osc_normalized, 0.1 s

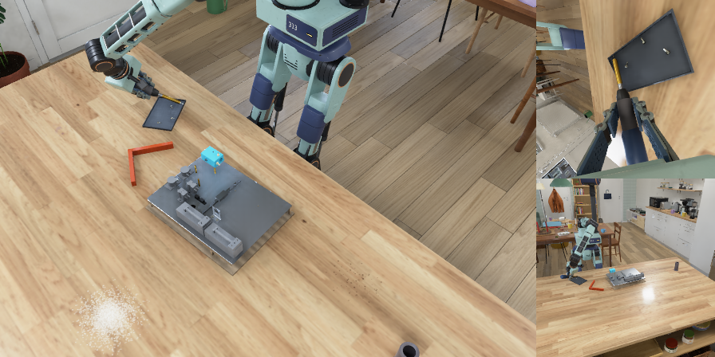R 471 -226 822, -50 -27 -82, 76 32 -57, 29. Base. Camera 1016 913 1765, -45 -48 -75, -72 69 0

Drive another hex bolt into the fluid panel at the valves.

[0.025, 0.032, -0.001, 0.000, 0.001, 0.092, 1.00, 0.000, 0.000, 0.000]
